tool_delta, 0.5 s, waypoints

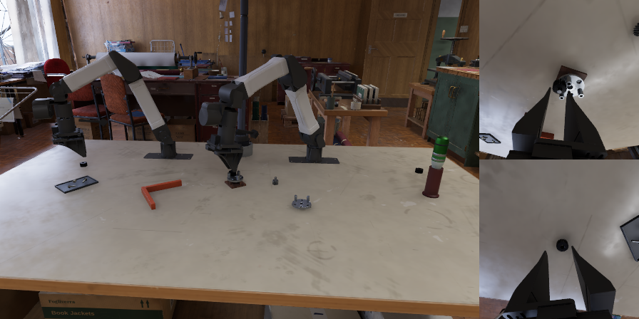R -599 423 1225, 1 100 -2, 39 -2 -92, 44. L -24 421 1065, -15 99 -9, 57 1 -82, 30. Camera 476, 0 35 94, 100 0 0

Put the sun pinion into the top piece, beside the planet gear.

R501500500500500500500 L496499482500498501500
